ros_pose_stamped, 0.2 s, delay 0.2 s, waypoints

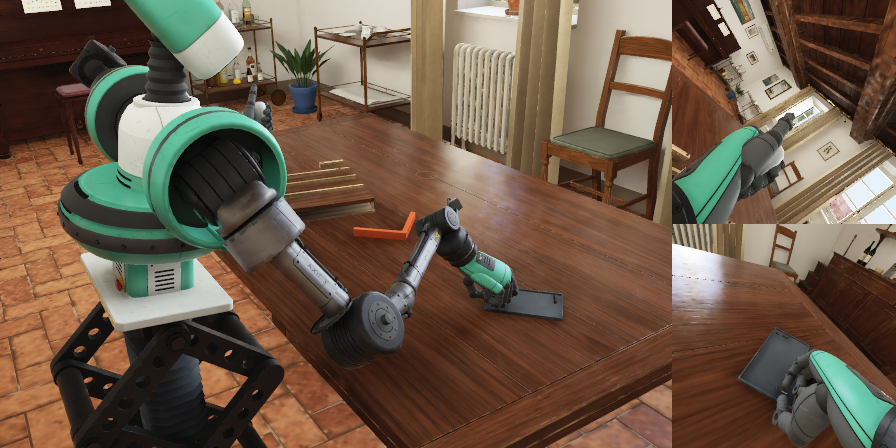R 580 -200 9, 16 18 -97, 68 -73 -2, 2, tips 18 34 106, 18 60 108, 6 44 74, -10 40 66, -22 39 60. L 463 470 294, 95 -17 25, -15 -98 -10, 0, tips 69 -94 79, 21 -34 76, 5 -28 65, -11 -27 61, -27 -31 67. Base. Camera -230 -1033 706, 44 79 -41, 86 -50 -4
right_pose: {position: {x: 0.5803, y: -0.1998, z: 0.0094}, orientation: {x: -0.924, y: -0.362, z: -0.111, w: 0.056}}
right_gripper: {position: 0.0024}
right_thumb: {thumb_x: 0.0176, thumb_y: 0.0343, thumb_z: 0.1064}
right_index: {index_x: 0.0184, index_y: 0.0599, index_z: 0.1082}
right_middle: {middle_x: 0.0062, middle_y: 0.0436, middle_z: 0.0740}
right_ring: {ring_x: -0.0098, ring_y: 0.0401, ring_z: 0.0661}
right_little: {little_x: -0.0216, little_y: 0.0390, little_z: 0.0598}
left_pose: {position: {x: 0.4626, y: 0.4697, z: 0.2941}, orientation: {x: 0.608, y: -0.087, z: 0.789, w: 0.031}}
left_gripper: {position: 0.0000}
left_thumb: {thumb_x: 0.0689, thumb_y: -0.0939, thumb_z: 0.0787}
left_index: {index_x: 0.0211, index_y: -0.0342, index_z: 0.0760}
left_middle: {middle_x: 0.0052, middle_y: -0.0283, middle_z: 0.0647}
left_ring: {ring_x: -0.0106, ring_y: -0.0268, ring_z: 0.0608}
left_little: {little_x: -0.0266, little_y: -0.0308, little_z: 0.0668}
base: {forward: 0.0000, left: 0.0000, turn_left: 0.000}

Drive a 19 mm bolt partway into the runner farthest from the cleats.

right_pose: {position: {x: 0.5799, y: -0.1998, z: 0.0100}, orientation: {x: -0.924, y: -0.362, z: -0.111, w: 0.056}}
right_gripper: {position: 0.0025}
right_thumb: {thumb_x: 0.0176, thumb_y: 0.0347, thumb_z: 0.1062}
right_index: {index_x: 0.0179, index_y: 0.0599, index_z: 0.1081}
right_middle: {middle_x: 0.0061, middle_y: 0.0437, middle_z: 0.0745}
right_ring: {ring_x: -0.0098, ring_y: 0.0401, ring_z: 0.0665}
right_little: {little_x: -0.0213, little_y: 0.0389, little_z: 0.0594}
left_pose: {position: {x: 0.4620, y: 0.4711, z: 0.2910}, orientation: {x: 0.610, y: -0.087, z: 0.787, w: 0.030}}
left_thumb: {thumb_x: 0.0644, thumb_y: -0.0954, thumb_z: 0.0805}
left_index: {index_x: 0.0212, index_y: -0.0344, index_z: 0.0704}
left_middle: {middle_x: 0.0051, middle_y: -0.0309, middle_z: 0.0594}
left_ring: {ring_x: -0.0110, ring_y: -0.0281, ring_z: 0.0569}
left_little: {little_x: -0.0272, little_y: -0.0326, little_z: 0.0637}
base: {forward: 0.0000, left: -0.0005, turn_left: 0.000}
